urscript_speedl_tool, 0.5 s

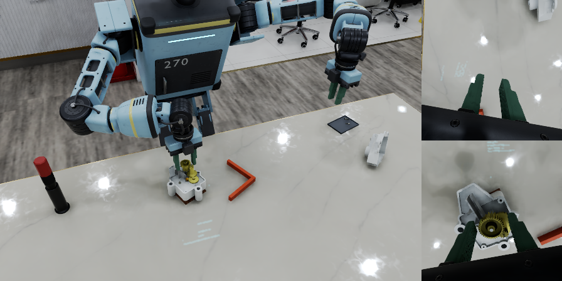R -85 805 786, 2 100 -3, 89 0 45, 48. L 425 643 940, -1 100 0, 40 0 -92, 25. Camera 910, 0 67 75, 100 0 0

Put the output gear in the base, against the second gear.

speedl(in_tool([0.001, -0.001, -0.033, 0.00, -0.01, 0.00]), a=5) # right
rq_move(147) # right
speedl(in_tool([0.000, 0.000, 0.000, 0.00, 0.00, 0.00]), a=5) # left
rq_move(197) # left
